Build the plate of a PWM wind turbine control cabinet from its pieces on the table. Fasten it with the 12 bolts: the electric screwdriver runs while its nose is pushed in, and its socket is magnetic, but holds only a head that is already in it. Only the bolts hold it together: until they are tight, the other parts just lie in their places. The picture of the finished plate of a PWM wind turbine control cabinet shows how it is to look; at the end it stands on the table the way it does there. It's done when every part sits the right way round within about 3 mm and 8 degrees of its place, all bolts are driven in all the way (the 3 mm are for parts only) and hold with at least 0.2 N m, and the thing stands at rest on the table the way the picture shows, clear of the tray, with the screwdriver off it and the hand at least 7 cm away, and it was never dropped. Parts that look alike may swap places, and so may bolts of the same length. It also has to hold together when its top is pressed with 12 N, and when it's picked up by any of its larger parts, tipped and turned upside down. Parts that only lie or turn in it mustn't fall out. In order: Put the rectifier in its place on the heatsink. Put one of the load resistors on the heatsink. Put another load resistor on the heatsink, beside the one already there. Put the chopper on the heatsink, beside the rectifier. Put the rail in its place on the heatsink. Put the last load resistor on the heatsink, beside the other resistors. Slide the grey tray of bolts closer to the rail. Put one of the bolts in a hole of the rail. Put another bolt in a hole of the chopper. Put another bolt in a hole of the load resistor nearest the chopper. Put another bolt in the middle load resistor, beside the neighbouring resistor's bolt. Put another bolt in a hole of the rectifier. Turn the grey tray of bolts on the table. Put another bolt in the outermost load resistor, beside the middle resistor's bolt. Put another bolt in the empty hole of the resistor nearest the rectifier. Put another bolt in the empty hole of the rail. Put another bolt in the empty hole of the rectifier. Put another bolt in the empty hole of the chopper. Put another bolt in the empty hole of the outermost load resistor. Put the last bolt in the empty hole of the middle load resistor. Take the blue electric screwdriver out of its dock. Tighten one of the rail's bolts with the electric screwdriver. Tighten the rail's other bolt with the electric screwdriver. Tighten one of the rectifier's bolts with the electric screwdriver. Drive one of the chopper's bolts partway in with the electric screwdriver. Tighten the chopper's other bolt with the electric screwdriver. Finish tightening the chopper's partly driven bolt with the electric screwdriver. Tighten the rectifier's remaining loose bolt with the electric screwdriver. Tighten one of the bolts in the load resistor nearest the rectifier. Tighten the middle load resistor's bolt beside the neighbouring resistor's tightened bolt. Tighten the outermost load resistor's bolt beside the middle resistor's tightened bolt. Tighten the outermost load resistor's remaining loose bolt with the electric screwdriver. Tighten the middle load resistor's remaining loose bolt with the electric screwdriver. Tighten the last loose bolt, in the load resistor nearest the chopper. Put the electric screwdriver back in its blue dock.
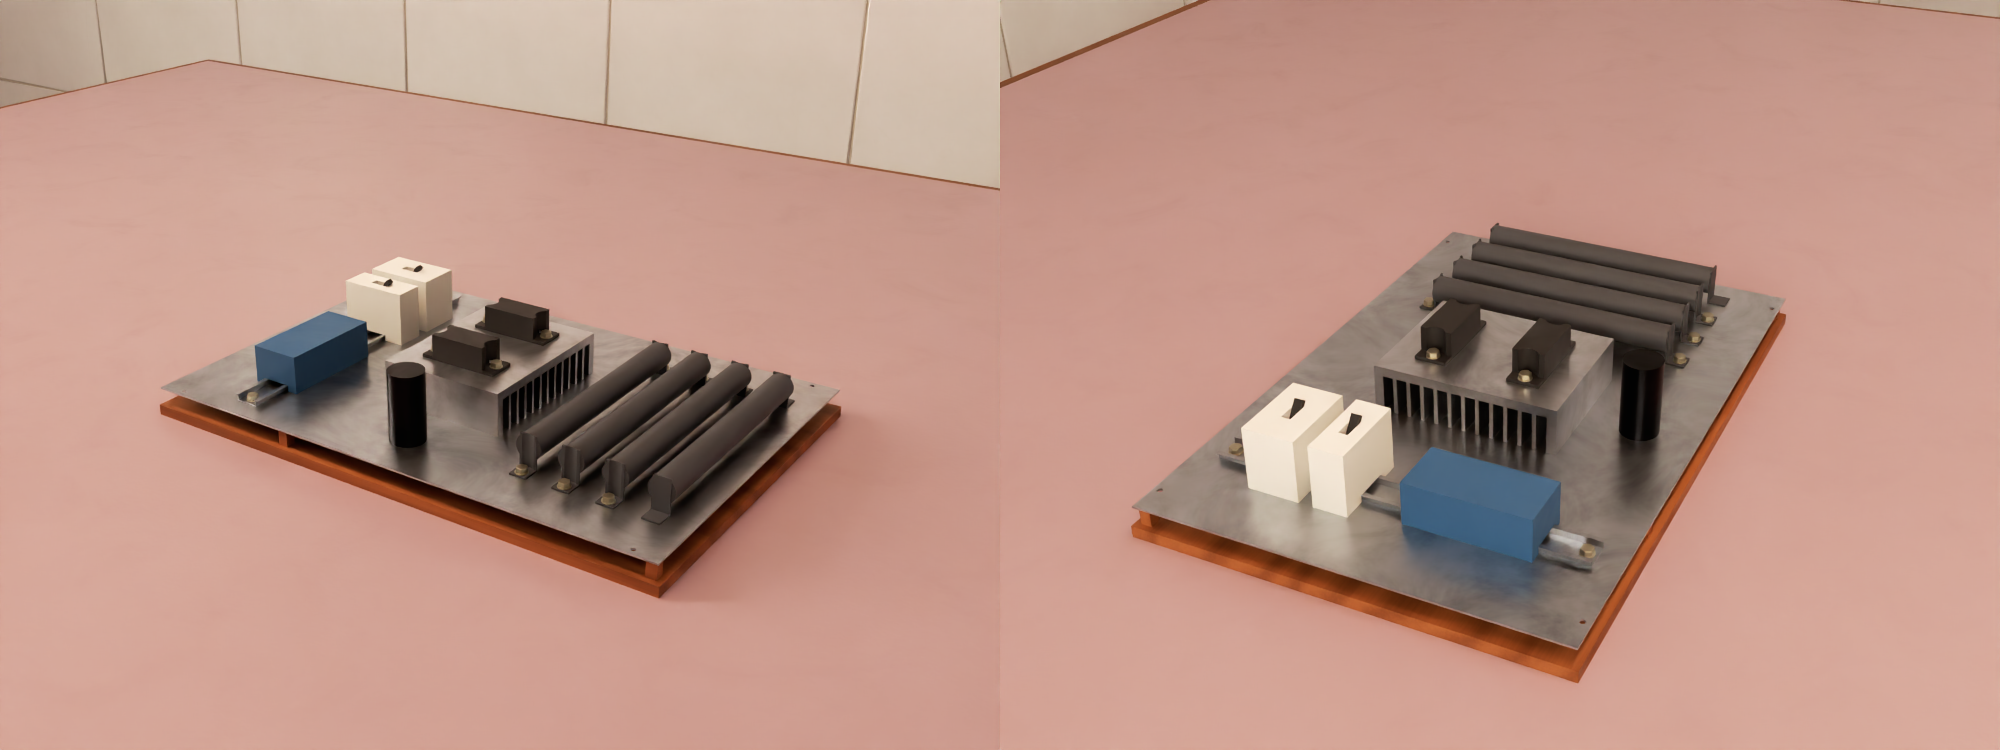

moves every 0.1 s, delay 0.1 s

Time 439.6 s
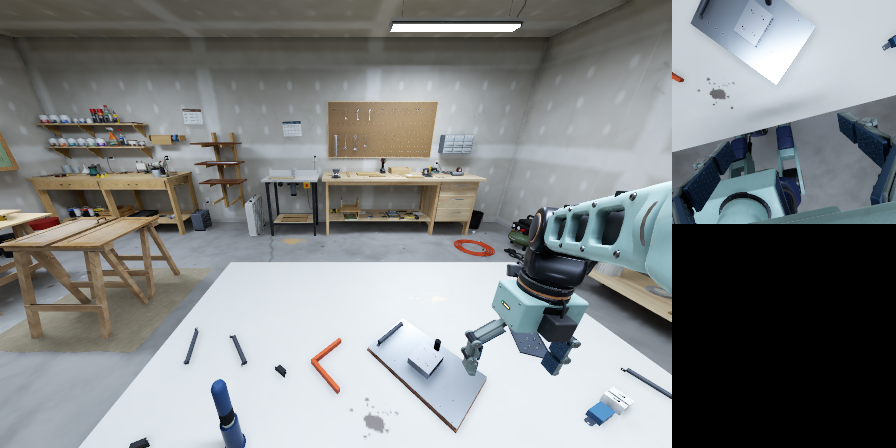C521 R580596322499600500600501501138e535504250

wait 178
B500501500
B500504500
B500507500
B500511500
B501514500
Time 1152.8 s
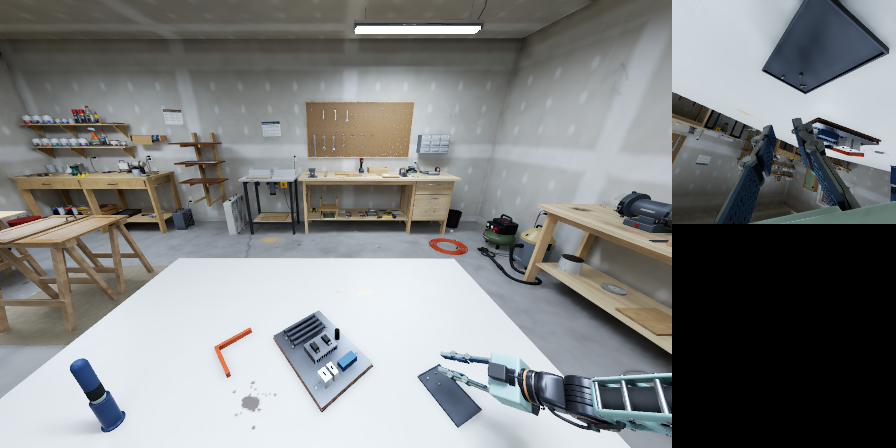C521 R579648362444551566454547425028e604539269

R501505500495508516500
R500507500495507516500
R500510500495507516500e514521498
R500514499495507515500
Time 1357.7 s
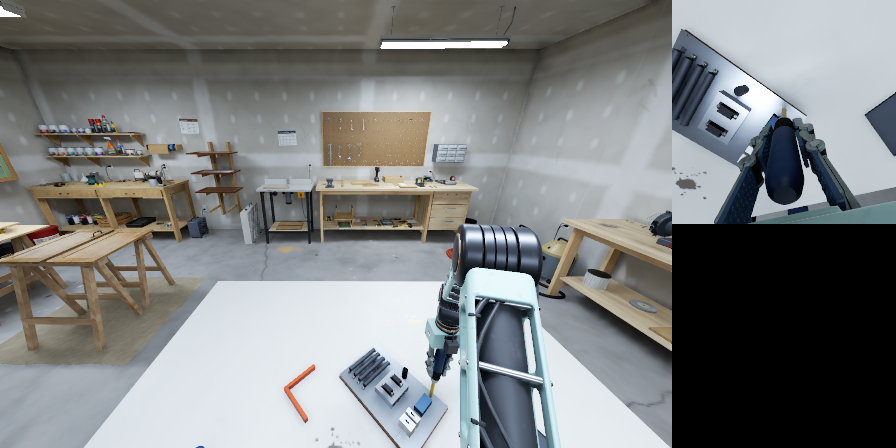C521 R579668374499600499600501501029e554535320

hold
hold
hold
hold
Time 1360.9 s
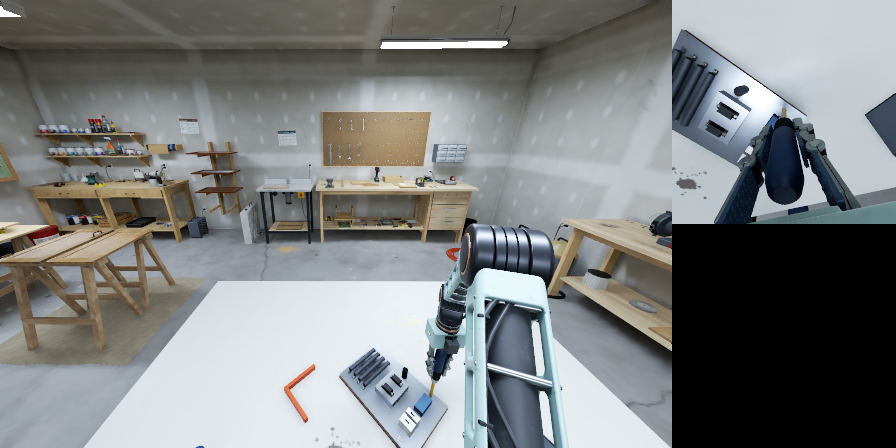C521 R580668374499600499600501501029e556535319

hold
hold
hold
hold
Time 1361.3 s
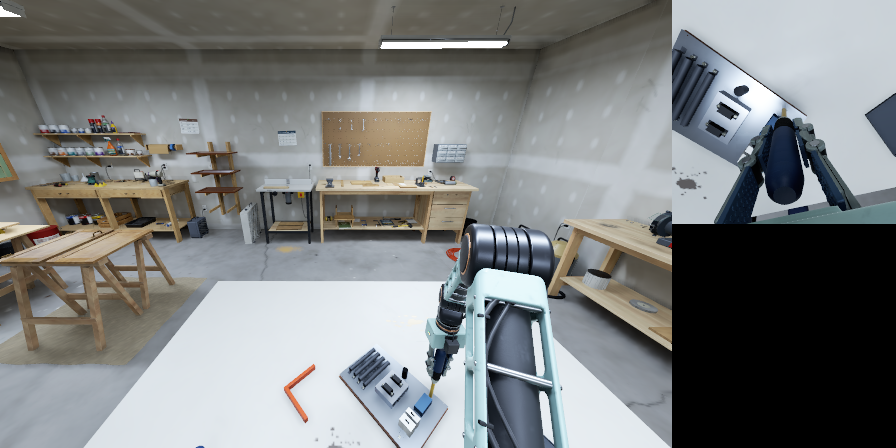C521 R580668374499600499600501501029e556535319

hold
hold
hold
hold
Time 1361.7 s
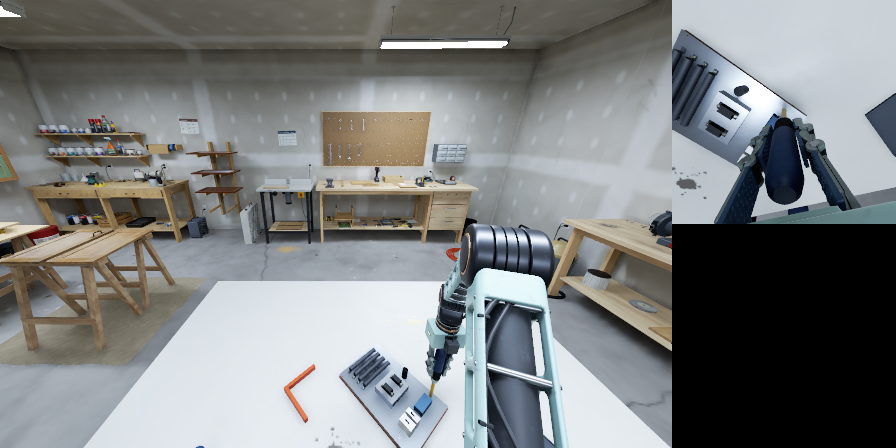C521 R580668374499600499600501501029e556535319

hold
R500504500
R500495500
R499486500
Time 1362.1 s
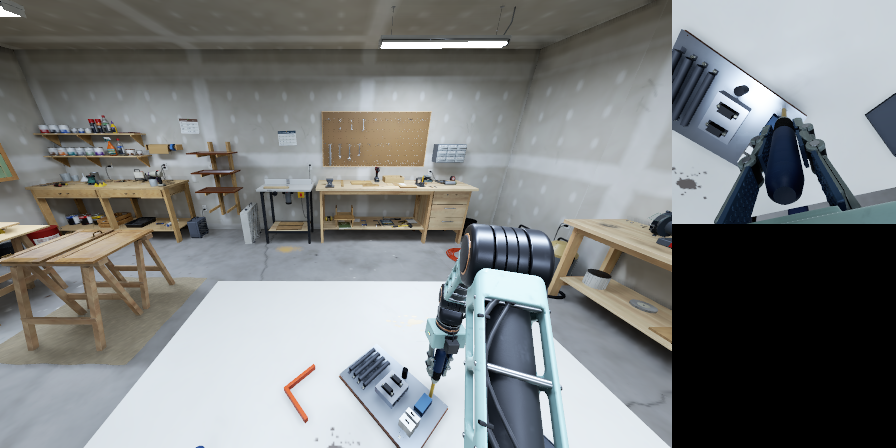C521 R580668374499600500600501501029e557535319

R499485500
R500486500
R499486500
R496485501
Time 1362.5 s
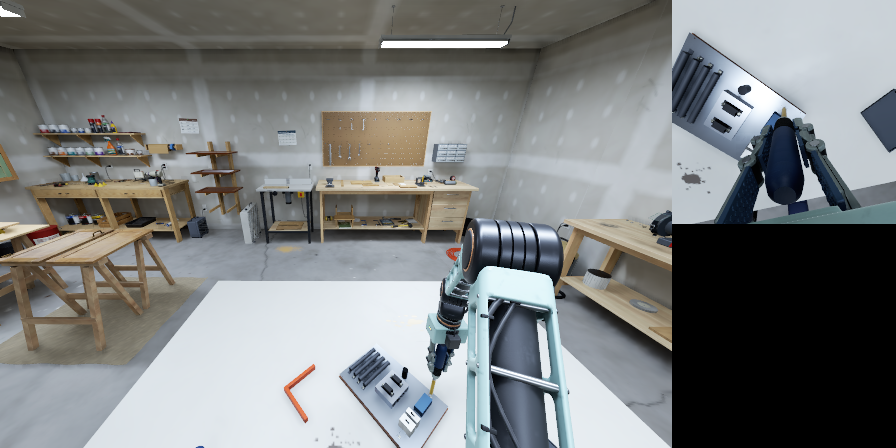C521 R579663373499600500600501501029e555532316

R487487503
R479492505
R474498506
R471499507
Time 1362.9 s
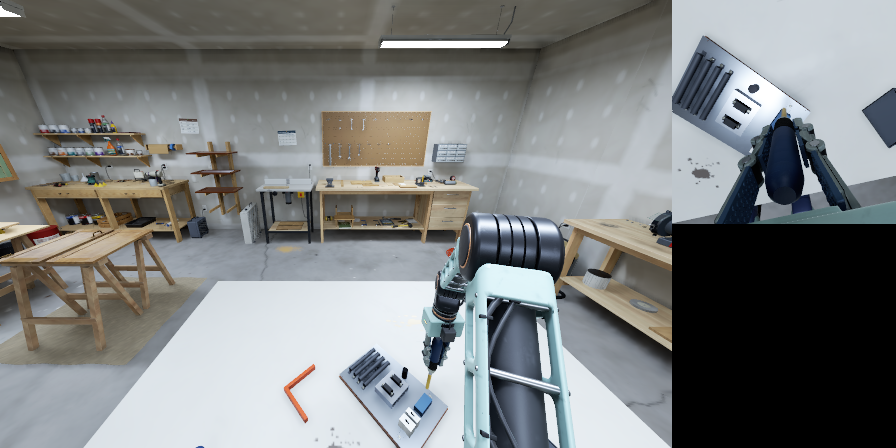C521 R573658375499600500600501501029e550529314

R471499507
R472499507
R478499506
R485499504
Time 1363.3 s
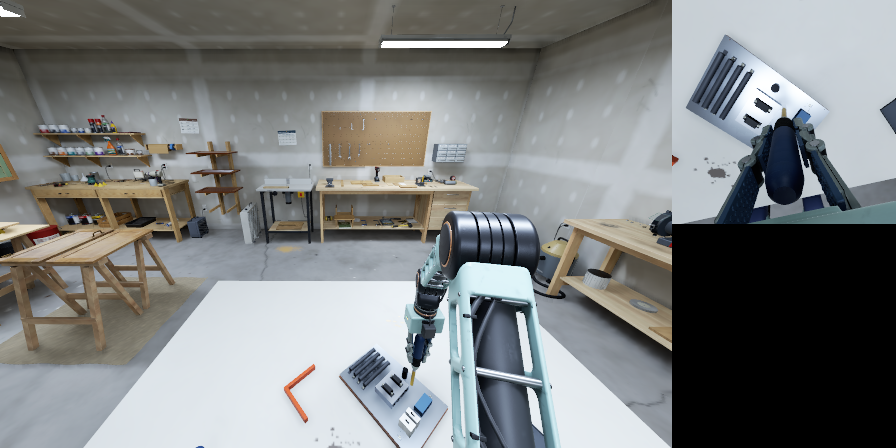C521 R562658377499600500600501501029e546529315

R493499501
hold
hold
hold
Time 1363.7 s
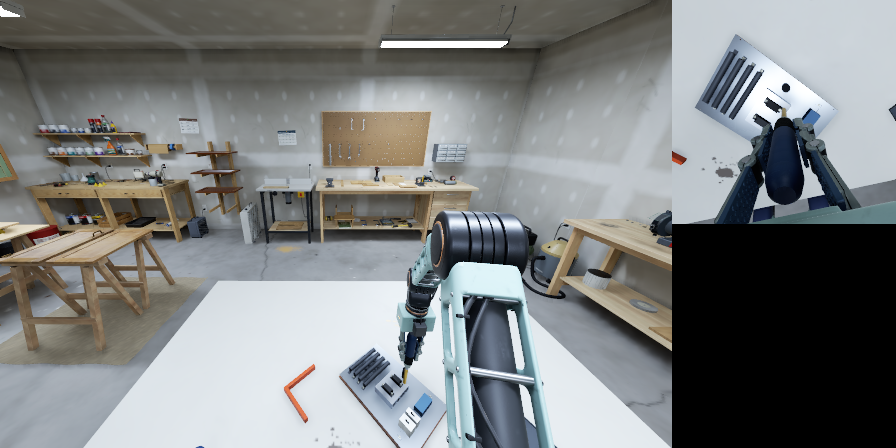C521 R557658378499600500600501501029e544529315

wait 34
R499499500
R496501499
R494502499
R495501499
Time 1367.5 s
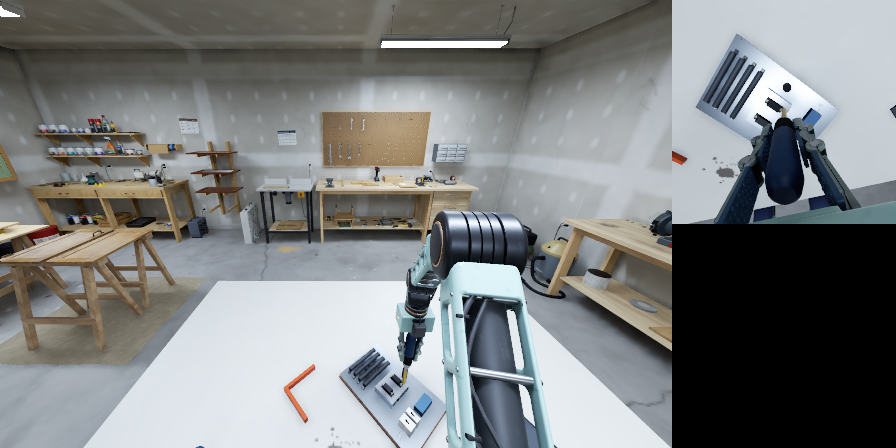C521 R556658378499600500600501501029e543529315

R496500500
hold
R499500501
hold
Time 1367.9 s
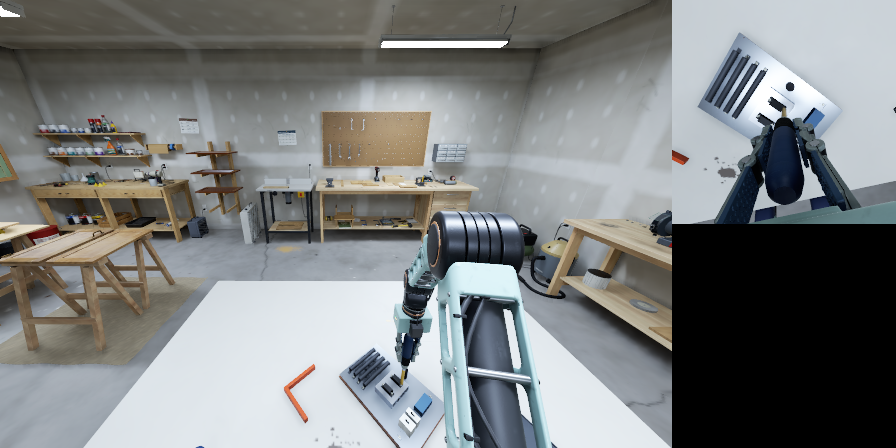C521 R555659378499600500600501501029e543529316

hold
hold
hold
hold
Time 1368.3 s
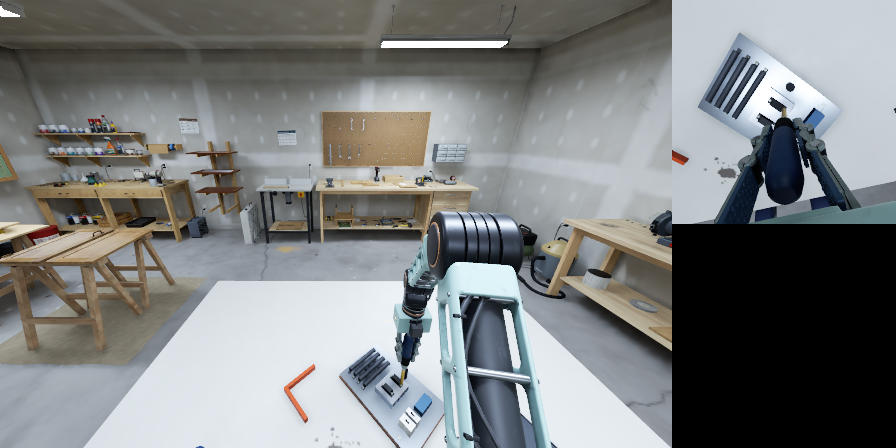C521 R555659378499600500600501501029e543529316

hold
hold
hold
hold
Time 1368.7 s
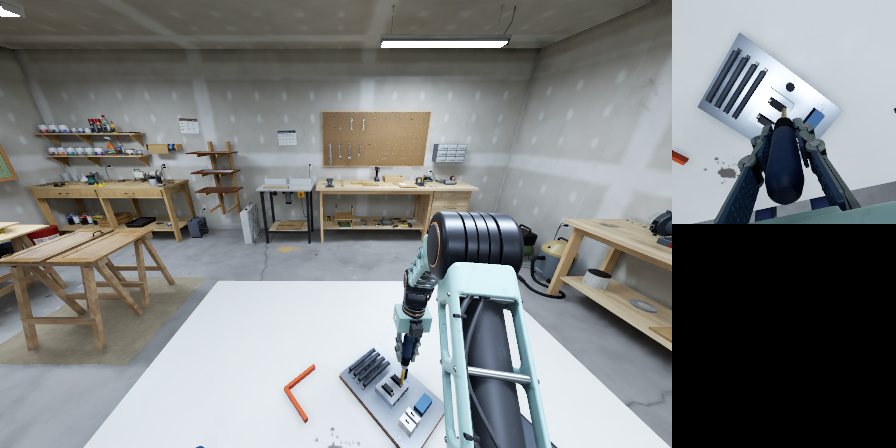C521 R555659378499600500600501501029e543529316

hold
hold
hold
hold
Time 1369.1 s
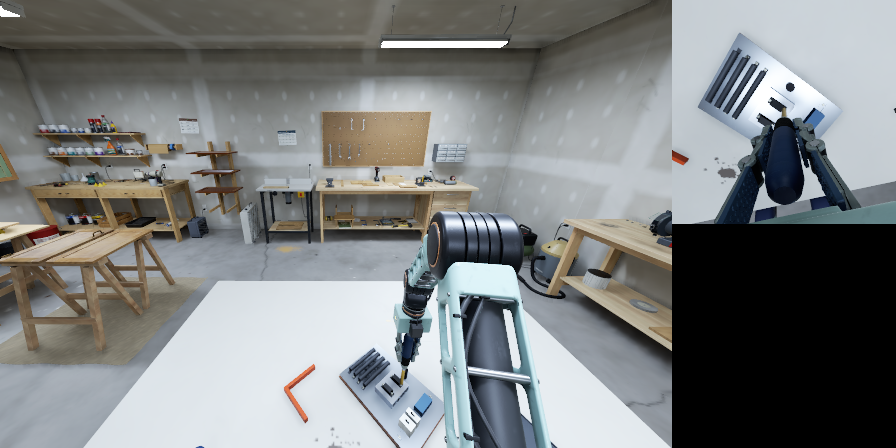C521 R555659378499600500600501501029e543529316

hold
hold
hold
hold
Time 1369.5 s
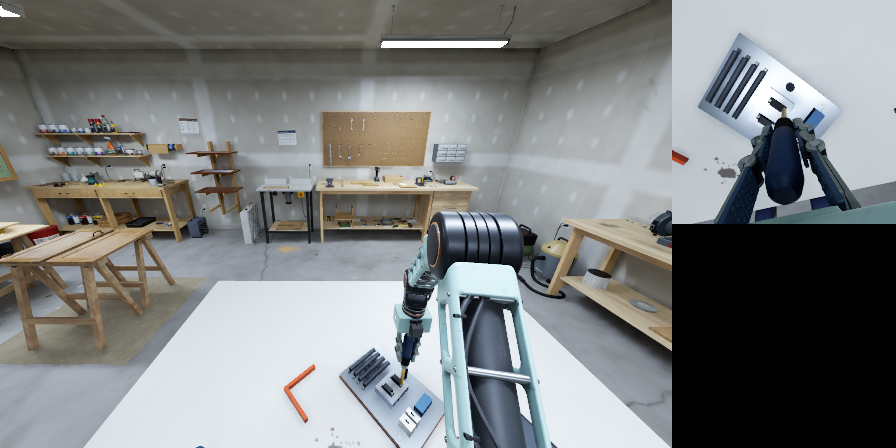C521 R555659378499600500600501501029e543529316

hold
hold
hold
R499502500
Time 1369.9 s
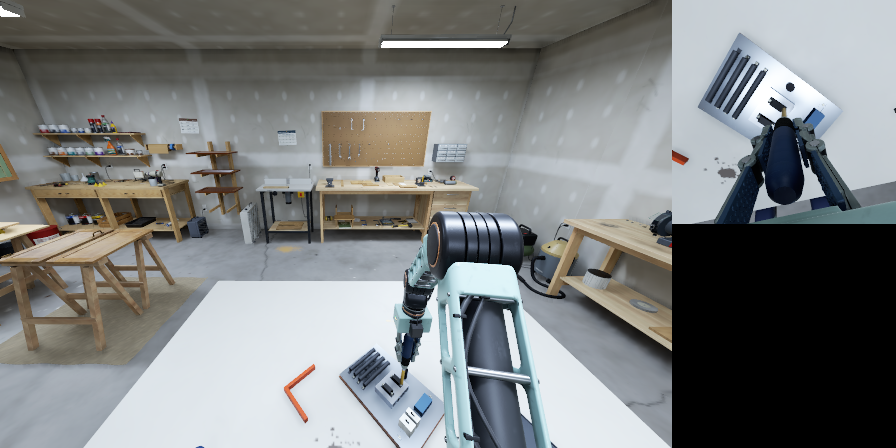C521 R555659378499600500600501501029e543529316

R499504499
R500505500
R500506500
hold
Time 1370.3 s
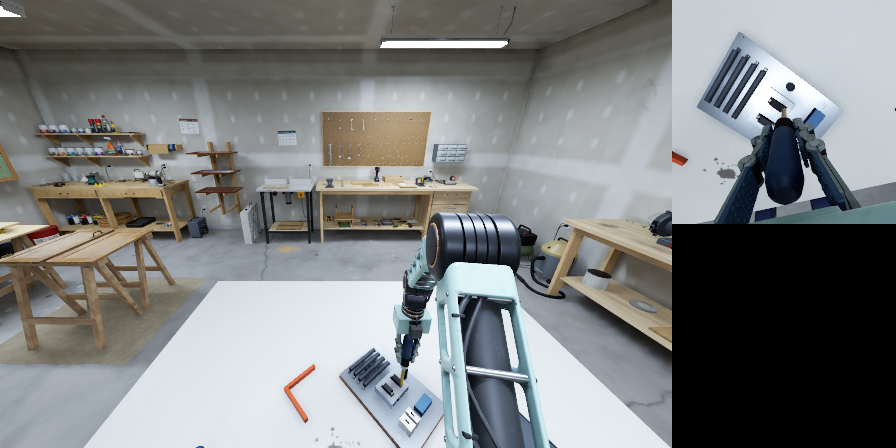C521 R555660378499600500600501501029e543530317

hold
R500504499
R500504500
R500504500
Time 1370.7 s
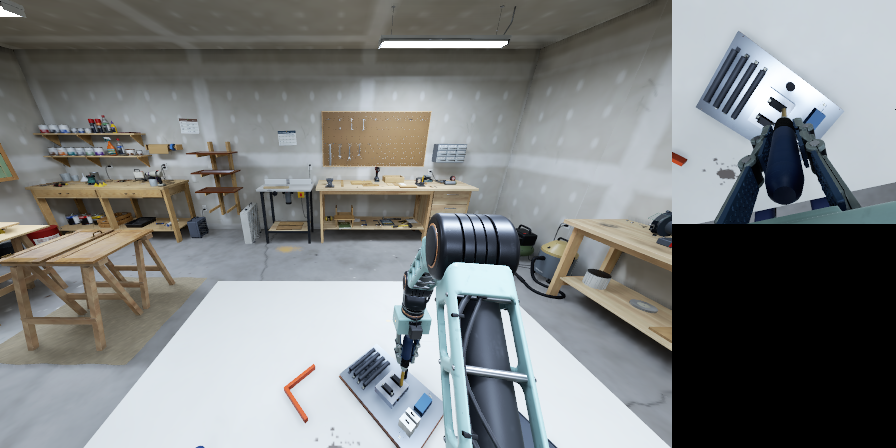C521 R555660378499600500600501501029e543530317

R500504500
hold
R500505500
hold
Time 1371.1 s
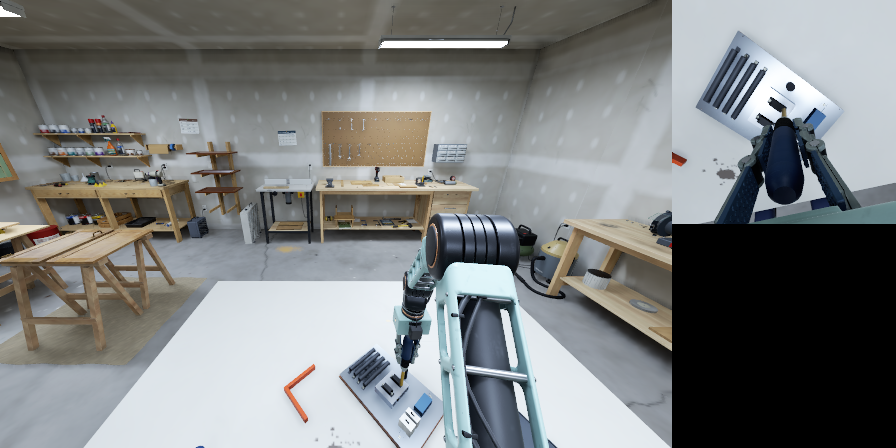C521 R555661378499600500600501501029e543530317

hold
hold
R500504500
R500505500
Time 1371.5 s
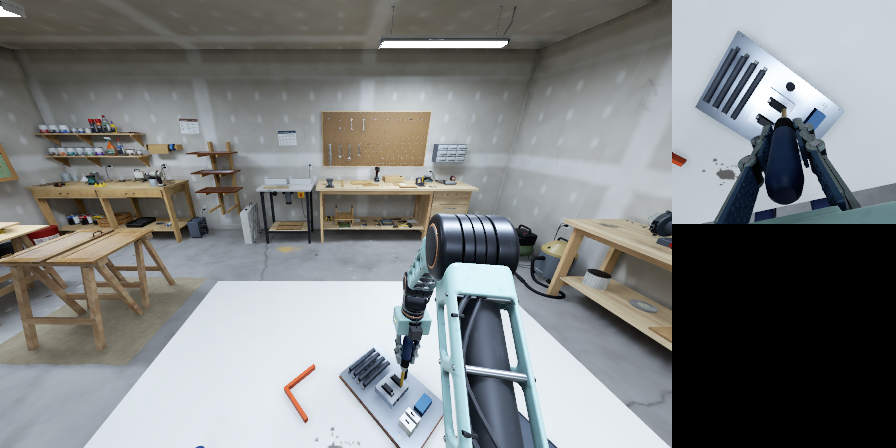C521 R555661378499600499600501501029e543530317

hold
hold
hold
hold
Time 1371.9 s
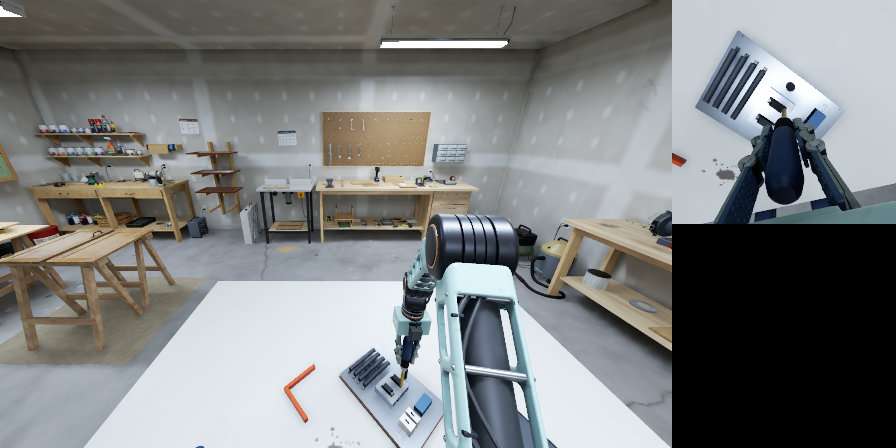C521 R555661378499600499600501501029e543531318

R500505500
hold
hold
hold
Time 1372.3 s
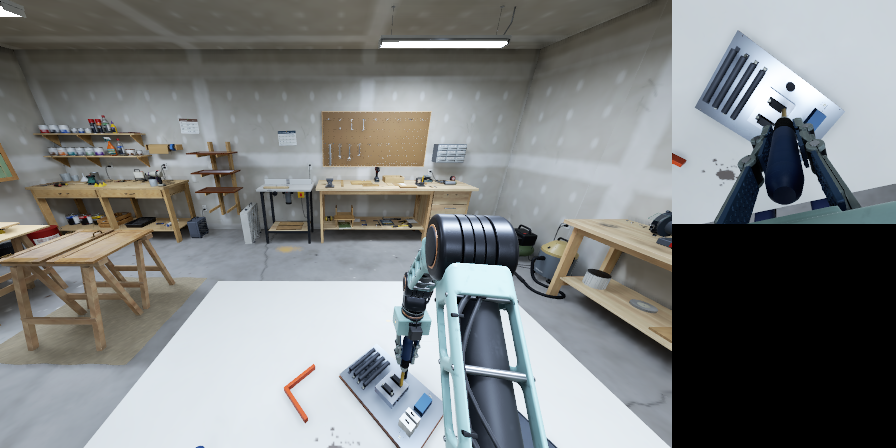C521 R555661378499600500600501501029e543531318

R500505500
hold
hold
hold
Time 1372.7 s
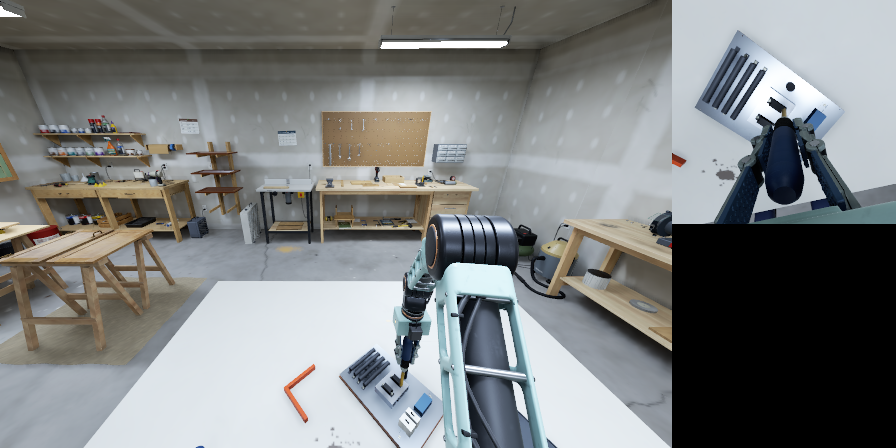C521 R555661378499600499600501501029e543531318

hold
R500505500
hold
hold
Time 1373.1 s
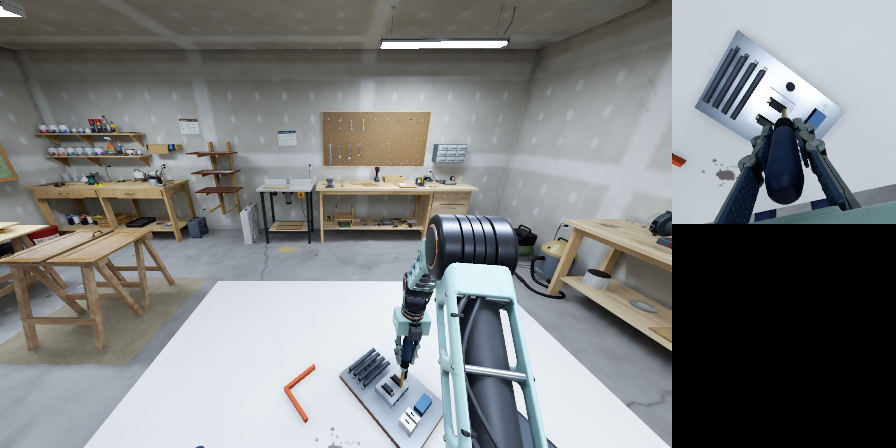C521 R555662378499600500600501501029e543531318

R500505500
hold
hold
hold
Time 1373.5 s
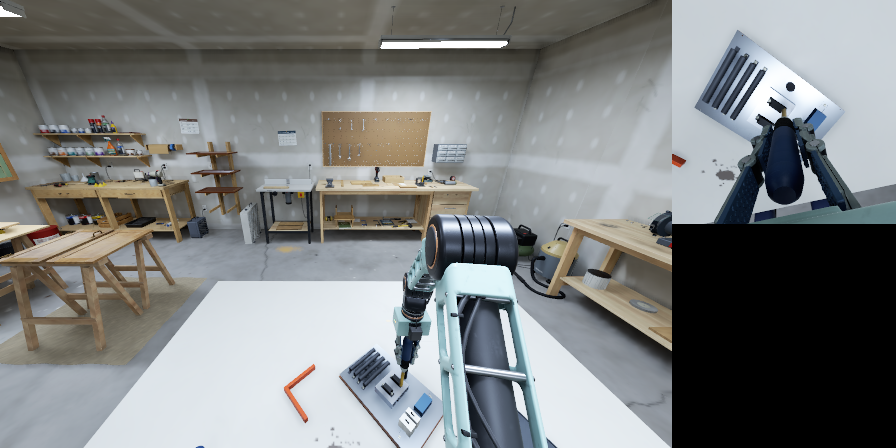C521 R555662378499600499600501501029e543531318

R500505500
hold
hold
hold
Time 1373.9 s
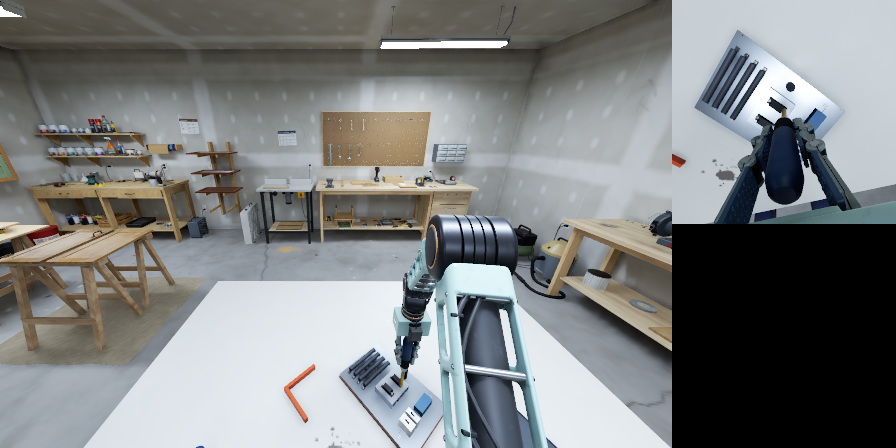C521 R555662378499600500600501501029e543531318

R500505500
hold
hold
hold
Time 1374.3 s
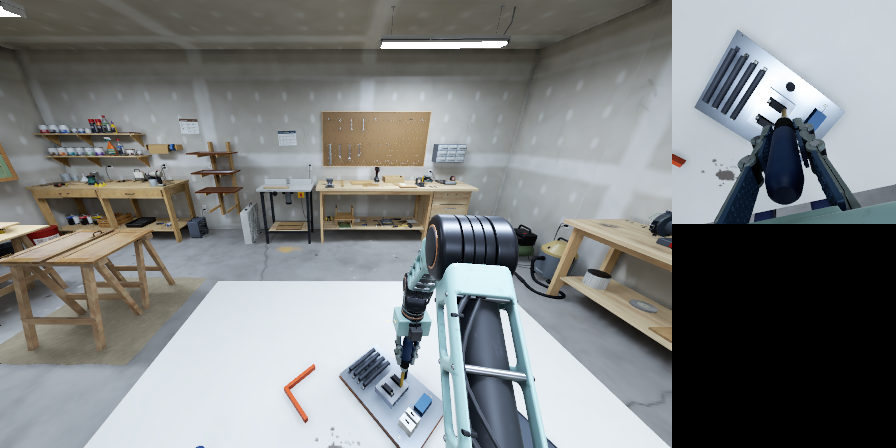C521 R555662378499600500600501501029e543531318

hold
hold
hold
hold
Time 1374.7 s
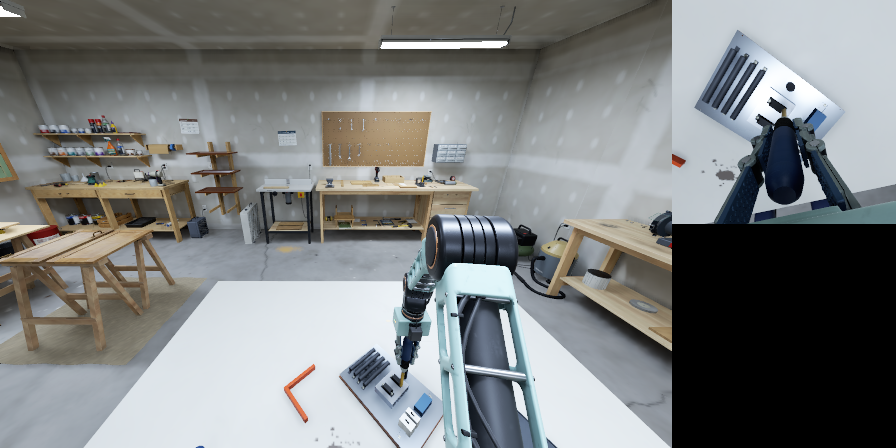C521 R555662378499600500600501501029e543531318

hold
hold
hold
hold
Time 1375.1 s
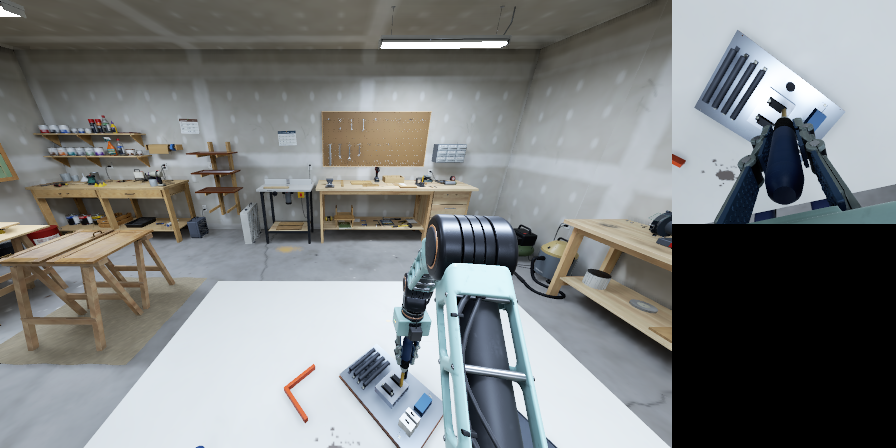C521 R555662378499600500600501501029e543531318

hold
hold
hold
hold
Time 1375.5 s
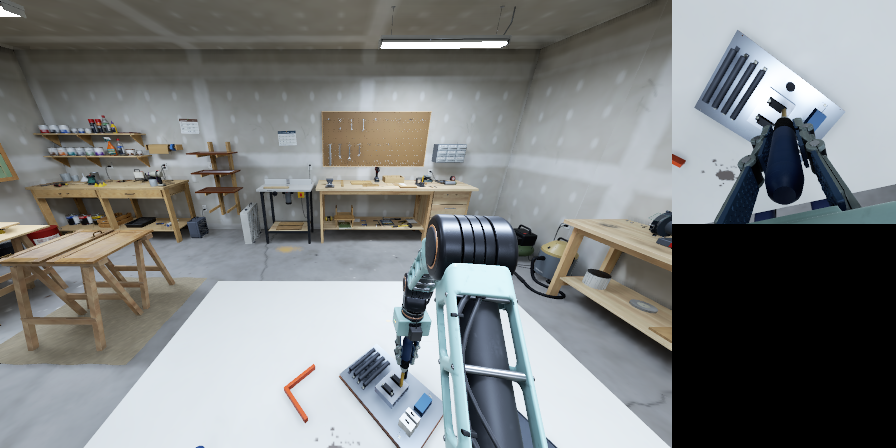C521 R555662378499600500600501501029e543531318

hold
hold
hold
hold
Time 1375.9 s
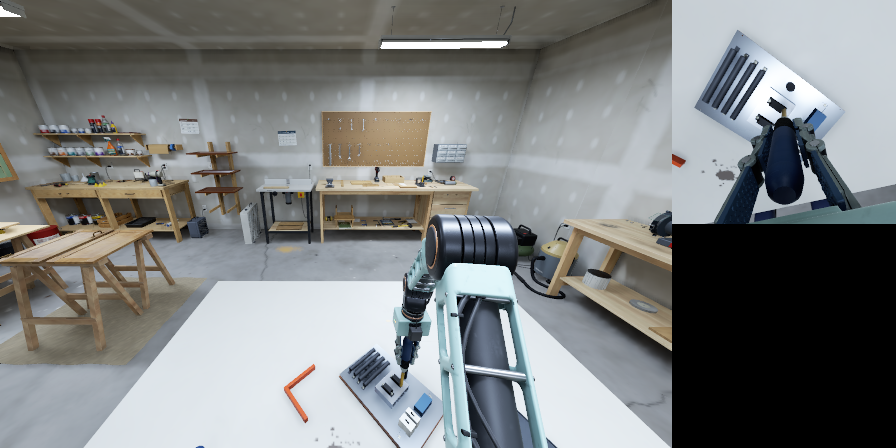C521 R555662378499600500600501501029e543531318

hold
hold
hold
hold
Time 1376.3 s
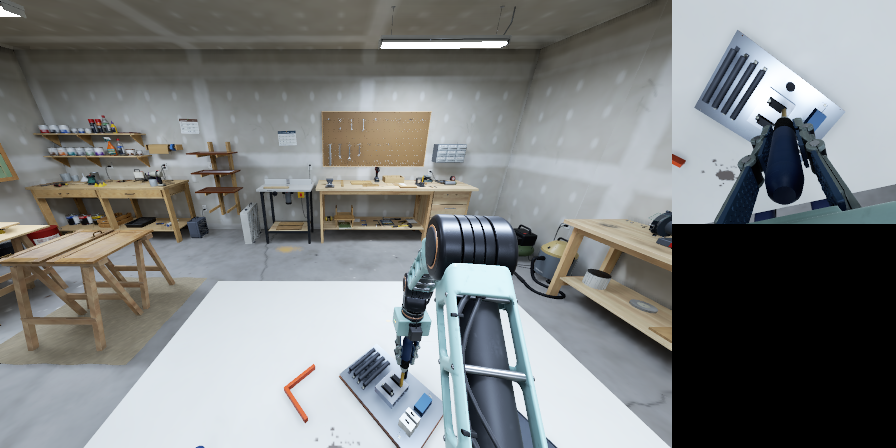C521 R555662378499600500600501501029e543531318

hold
hold
hold
R500499500
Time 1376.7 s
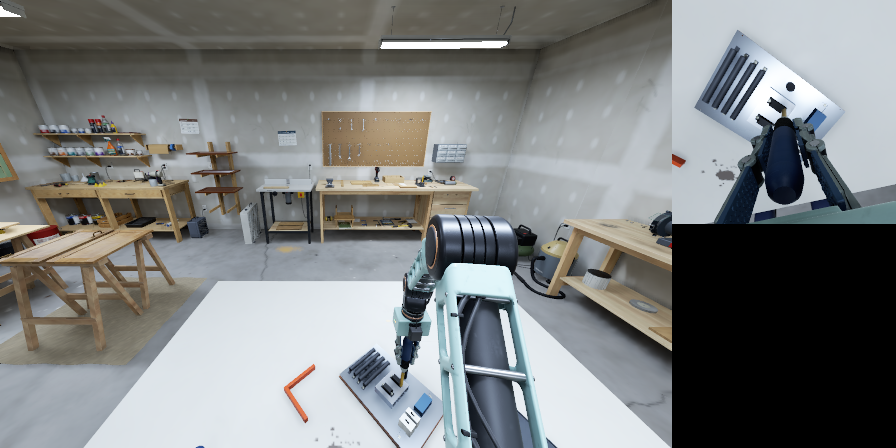C521 R555662378499600500600501501029e543531318

R499489500
R499485500
R500486500
R499489498
